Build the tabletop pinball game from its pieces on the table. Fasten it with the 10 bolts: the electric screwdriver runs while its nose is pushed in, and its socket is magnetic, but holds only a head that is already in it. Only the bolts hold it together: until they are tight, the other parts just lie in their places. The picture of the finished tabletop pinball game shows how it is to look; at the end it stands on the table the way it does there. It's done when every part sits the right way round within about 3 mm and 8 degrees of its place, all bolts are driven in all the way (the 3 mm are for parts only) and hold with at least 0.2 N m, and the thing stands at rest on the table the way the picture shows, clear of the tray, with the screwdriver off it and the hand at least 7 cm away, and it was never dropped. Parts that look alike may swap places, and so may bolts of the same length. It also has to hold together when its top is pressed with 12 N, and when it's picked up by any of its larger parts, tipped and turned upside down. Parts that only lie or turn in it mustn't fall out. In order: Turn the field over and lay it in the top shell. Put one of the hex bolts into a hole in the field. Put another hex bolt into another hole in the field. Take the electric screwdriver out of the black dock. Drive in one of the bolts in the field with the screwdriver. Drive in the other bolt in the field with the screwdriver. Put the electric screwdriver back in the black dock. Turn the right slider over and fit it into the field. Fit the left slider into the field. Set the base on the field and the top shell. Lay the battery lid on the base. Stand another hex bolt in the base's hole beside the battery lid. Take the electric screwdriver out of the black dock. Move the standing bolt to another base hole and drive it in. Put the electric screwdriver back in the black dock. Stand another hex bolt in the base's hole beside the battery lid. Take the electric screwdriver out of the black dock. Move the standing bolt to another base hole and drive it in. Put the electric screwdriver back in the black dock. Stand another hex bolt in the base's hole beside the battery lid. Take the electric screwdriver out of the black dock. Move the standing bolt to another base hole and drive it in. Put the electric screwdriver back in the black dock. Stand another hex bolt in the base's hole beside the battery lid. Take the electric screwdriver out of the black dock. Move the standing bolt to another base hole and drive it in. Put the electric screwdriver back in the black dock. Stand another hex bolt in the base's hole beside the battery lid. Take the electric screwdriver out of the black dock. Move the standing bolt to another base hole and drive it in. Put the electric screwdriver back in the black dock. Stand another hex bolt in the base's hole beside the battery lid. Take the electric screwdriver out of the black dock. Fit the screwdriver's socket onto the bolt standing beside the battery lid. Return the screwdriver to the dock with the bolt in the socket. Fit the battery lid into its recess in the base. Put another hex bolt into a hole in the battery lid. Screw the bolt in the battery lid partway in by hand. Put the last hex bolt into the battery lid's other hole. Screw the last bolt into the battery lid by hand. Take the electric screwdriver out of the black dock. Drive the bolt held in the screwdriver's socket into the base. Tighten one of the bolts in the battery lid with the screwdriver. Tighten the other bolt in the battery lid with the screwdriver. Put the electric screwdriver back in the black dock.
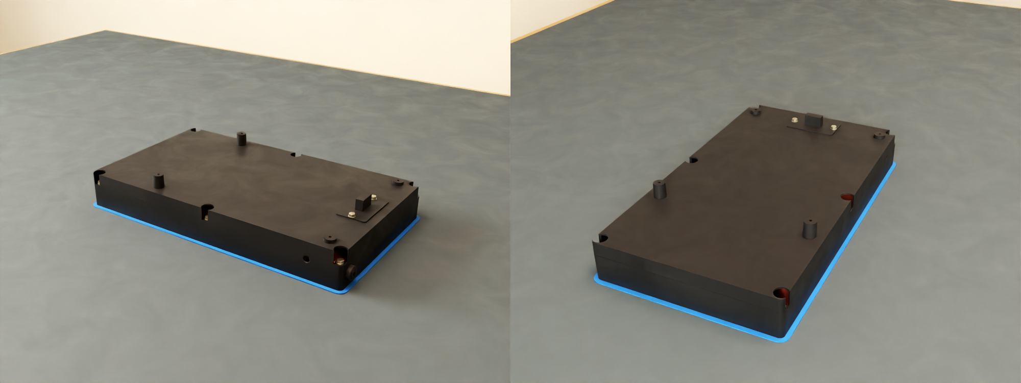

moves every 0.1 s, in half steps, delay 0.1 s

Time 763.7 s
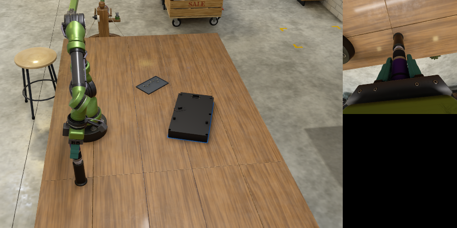C537 R418745514481598497514500401039e417651583

hold
R500502500
hold
hold
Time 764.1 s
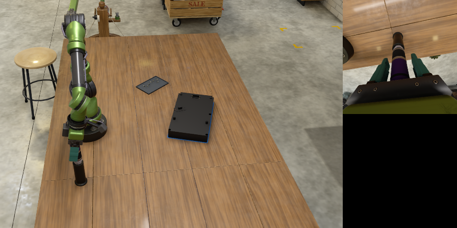C537 R418745513480598497514500401061e418651582

hold
hold
hold
R500500500
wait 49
R502498501
R508486501
R516470501
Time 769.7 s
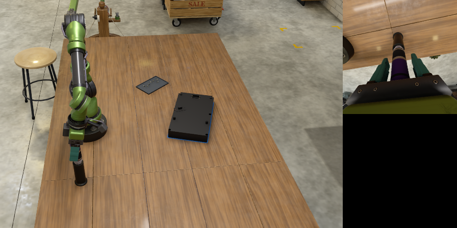C537 R418745514480598497514500401061e418651582

R525450502
R535436503
R547428503501498498500
R559430505501496498460
